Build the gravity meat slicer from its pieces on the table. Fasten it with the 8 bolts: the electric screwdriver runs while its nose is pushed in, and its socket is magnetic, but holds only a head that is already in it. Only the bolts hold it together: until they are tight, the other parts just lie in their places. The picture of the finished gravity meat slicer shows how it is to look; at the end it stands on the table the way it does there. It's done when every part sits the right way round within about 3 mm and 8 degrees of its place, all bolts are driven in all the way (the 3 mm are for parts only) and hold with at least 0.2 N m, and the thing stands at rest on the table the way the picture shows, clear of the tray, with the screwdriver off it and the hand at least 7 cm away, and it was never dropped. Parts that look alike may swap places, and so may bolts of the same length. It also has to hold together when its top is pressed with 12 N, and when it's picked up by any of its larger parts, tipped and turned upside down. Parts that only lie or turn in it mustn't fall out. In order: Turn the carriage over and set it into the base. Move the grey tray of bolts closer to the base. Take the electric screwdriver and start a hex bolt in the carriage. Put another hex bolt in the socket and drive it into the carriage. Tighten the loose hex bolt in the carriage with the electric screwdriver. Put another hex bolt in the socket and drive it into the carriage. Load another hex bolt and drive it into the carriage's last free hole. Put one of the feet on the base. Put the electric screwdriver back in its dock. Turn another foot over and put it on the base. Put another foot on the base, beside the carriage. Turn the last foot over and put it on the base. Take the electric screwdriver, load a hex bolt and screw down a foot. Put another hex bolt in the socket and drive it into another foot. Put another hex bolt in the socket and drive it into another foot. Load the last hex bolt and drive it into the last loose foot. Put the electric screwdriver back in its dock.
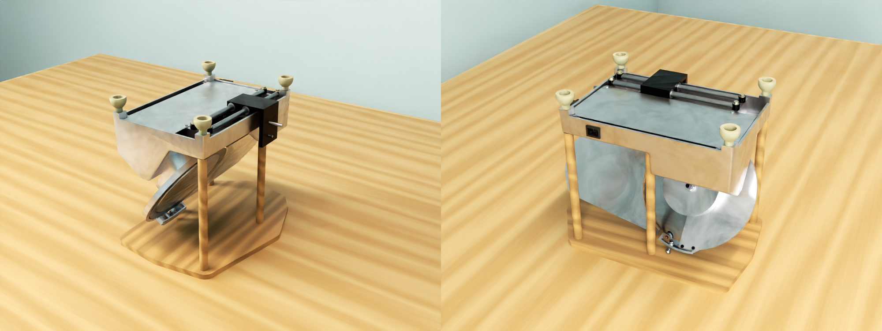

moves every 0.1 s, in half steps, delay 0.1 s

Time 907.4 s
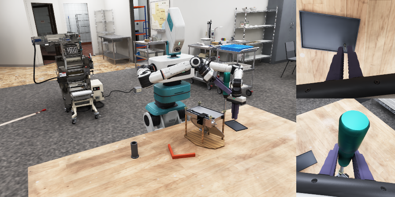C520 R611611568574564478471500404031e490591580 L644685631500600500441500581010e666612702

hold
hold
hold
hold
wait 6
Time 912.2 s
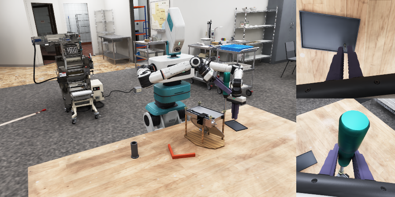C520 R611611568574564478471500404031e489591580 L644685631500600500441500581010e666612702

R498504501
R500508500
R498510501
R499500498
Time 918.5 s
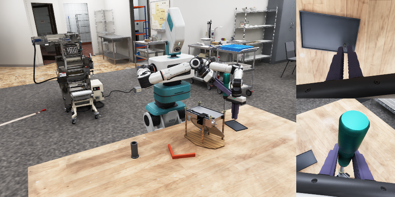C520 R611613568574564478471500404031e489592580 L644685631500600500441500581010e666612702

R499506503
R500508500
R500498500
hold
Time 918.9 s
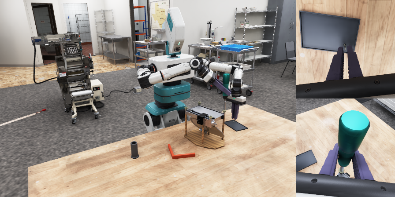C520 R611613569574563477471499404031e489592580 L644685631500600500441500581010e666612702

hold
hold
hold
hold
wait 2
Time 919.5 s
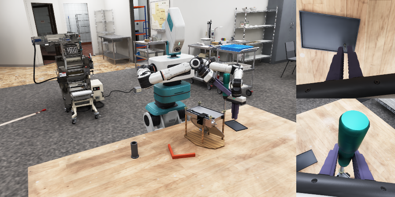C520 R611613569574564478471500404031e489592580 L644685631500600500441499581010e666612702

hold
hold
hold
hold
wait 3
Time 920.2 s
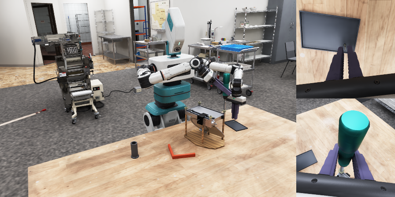C520 R611613569574564478471500404031e489592580 L644685631500600500441500581010e666612702

hold
hold
hold
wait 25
R497498499
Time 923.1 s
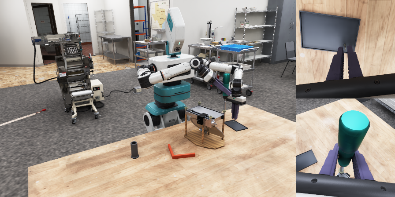C520 R611613569574564478471500404031e489592580 L644685631500600500441500581010e666612702

hold
R498500501
R500504500
R500506500
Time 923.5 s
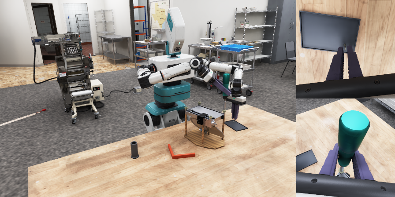C520 R611613569574564478471500404031e489592580 L644685631500600500441500581010e666612702

R499508498
R500498500
R500498500
hold
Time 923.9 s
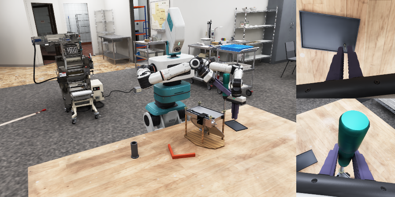C520 R611613569574564478471500404031e489592580 L644685631500600500441500581010e666612702

hold
hold
hold
hold
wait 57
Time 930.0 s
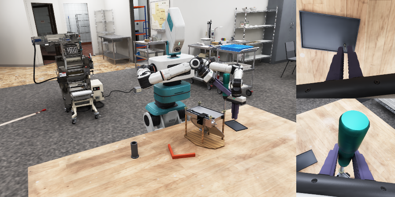C520 R611613569574564478471500404031e489592580 L644685631500600500441500581010e666612702

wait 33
R503500498
hold
R500502500500500500500
hold
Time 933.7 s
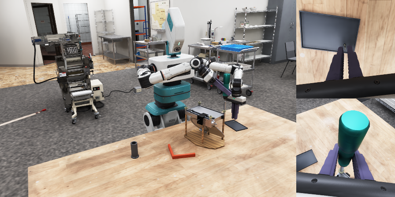C520 R611613568573564478471500404031e489592580 L644685631500600500441500581010e666612702

R501502497
R502502496
R502502499
R501502502
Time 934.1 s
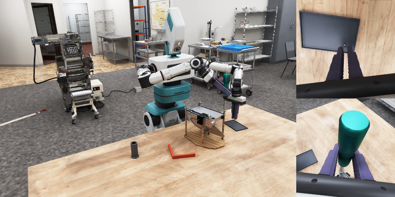C520 R611613568573564478471501404031e489592580 L644685631500600500441500581010e666612702

R499502498
hold
R502504499
R504504502
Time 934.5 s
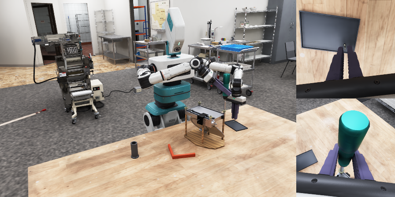C520 R611613568574564478471501404031e489592580 L644685631500600500441500581010e666612702

R503504501
R500502500
hold
hold
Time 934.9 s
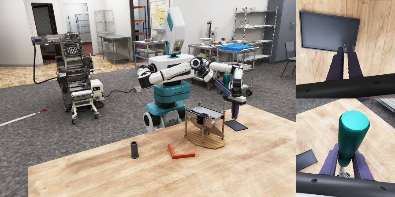C520 R611613569574564478471500404031e489592580 L644685631500600500441500581010e666612702

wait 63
R503500498
hold
R500500500
R498500501
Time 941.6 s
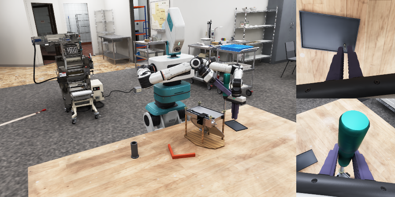C520 R611613568573564478471500404031e490592580 L644685631500600500441500581010e666612702

R499500498
R501500497
R502500499
R502502503
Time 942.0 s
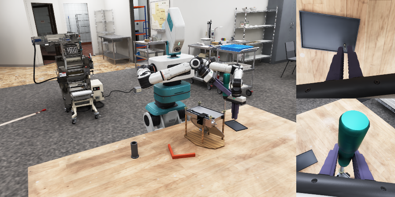C520 R611613568574564478471500404031e489592580 L644685631500600500441500581010e666612702

R500500500
R499500498
R501500497
R504502500
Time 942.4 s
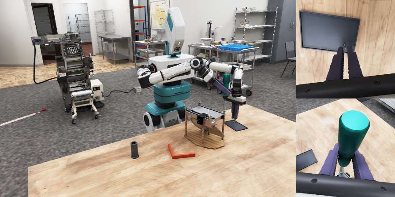C520 R611613569574564478471500404031e489592580 L644685631500600500441500581010e666612702

R503502501
R500502500
hold
hold
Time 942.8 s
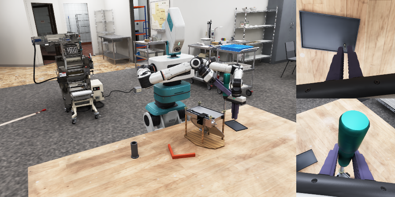C520 R611613569573564478471500404031e489592580 L644685631500600500441500581010e666612702

R500502500
hold
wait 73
R500504500
R499506498
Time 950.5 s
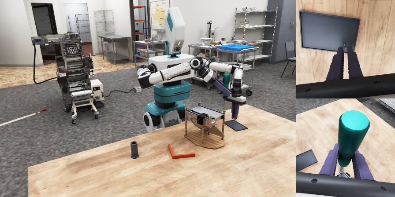C520 R611613569574564478471500404031e489592580 L644685631500600500441500581010e666612702

R499508498
R499508498
R501510497
hold
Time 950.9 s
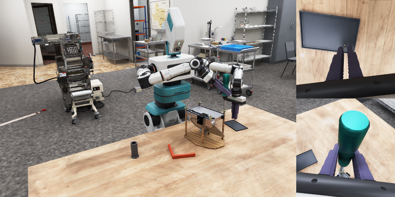C520 R611614569574564478471500404031e489593580 L644685631500600500441500581010e666612702

hold
R499508498
hold
hold
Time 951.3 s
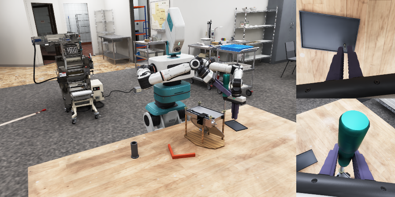C520 R611614569574564478471500404031e489593580 L644685631500600500441500581010e666612702

Re504518500
R501510497
L499502498
L499508498
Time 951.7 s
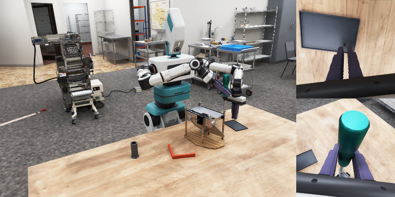C520 R611614569574564478471500404031e489595580 L644685631500600500441500581010e666613702

R501510497 L498516497
L497522495
R501512497 L498524497
L500520500
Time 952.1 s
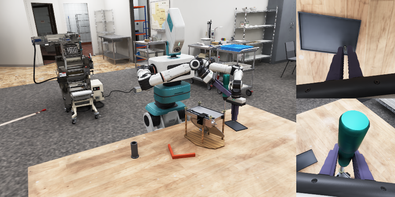C520 R611614569574564478471500404031e489595580 L644688630500600500441500581010e666614702

L500516500
L499510498
R499512498 L501506497
hold
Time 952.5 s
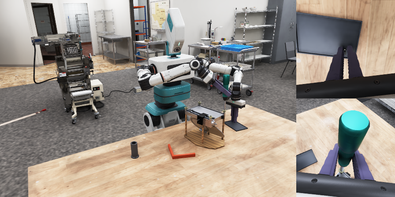C520 R611614569574564478471500404031e489595580 L643691631500600500441499581010e665615701

hold
L500502500500502500490
R501512497
L500502500500500500500
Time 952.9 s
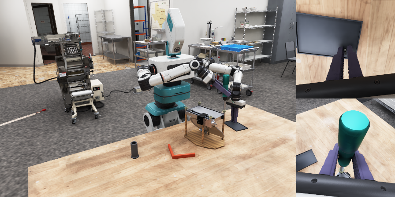C520 R611615569574563478471500404031e489596580 L643691630500600500442500581010e665615701

hold
hold
R501512497
hold
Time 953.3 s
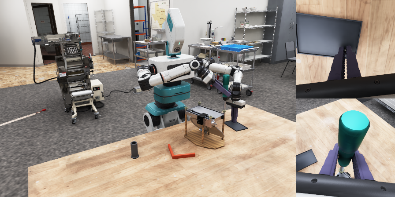C520 R611615569574563478471500404031e489596580 L643691630500600500442500581006e665615701

L502502499
R501512497
hold
hold
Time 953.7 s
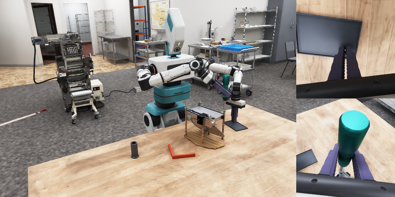C520 R611615569574563478471500404031e489596580 L643691630500600500442500581006e665615701

R501512497
hold
hold
hold
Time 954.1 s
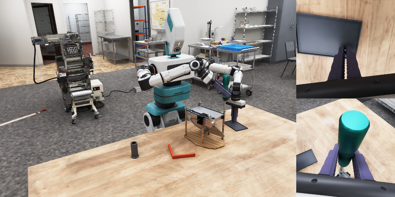C520 R611615569574563478471500404031e489596580 L643691630500600500442500581006e665615701

R501512497
hold
hold
L502498499
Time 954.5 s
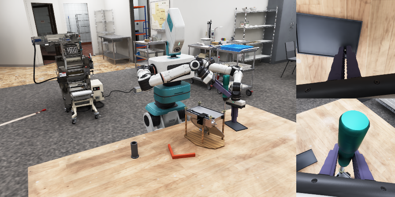C520 R611615569574563478471500404031e489596580 L643691630500600500442500581006e665615701

L502492499
R501512497 L495490496
L487492494
L485500495
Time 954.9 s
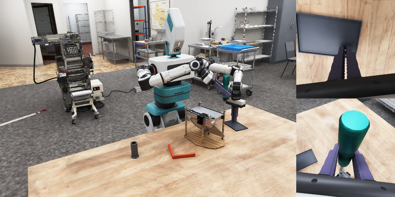C520 R611615569574564478471500404031e489596580 L644690630500600500442500581006e665615701

L488510496
L493514497
L499510498500500500515
L500504500500500500505
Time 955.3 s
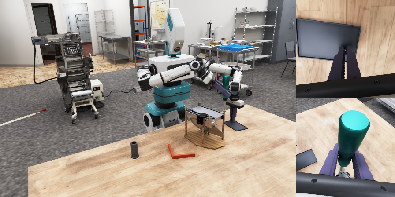C520 R611615569574564478472500404031e489596580 L641691629500600500442500581006e665616700

R499512498
hold
hold
hold
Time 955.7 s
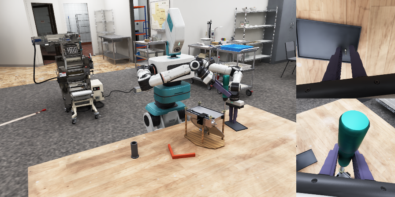C520 R611615569574563478471500404031e489596580 L640691629500600500442500581010e665616700

R501514497 L502504499
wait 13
L503502501
L507502503
L510502505500500500503
L511502507500500500503
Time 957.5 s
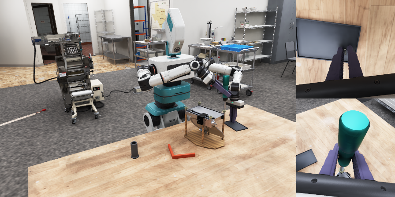C520 R611615569574563478471500404031e489596580 L641691630500600500442500581011e665616700

L511502507500500500503
L507504503502500499495
L503506501
hold
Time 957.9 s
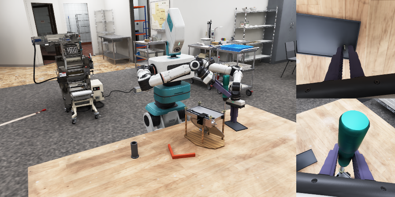C520 R611615569574563478471500404031e489596580 L643691631499600500442500581014e665615702

L502506499500500500492
hold
hold
hold
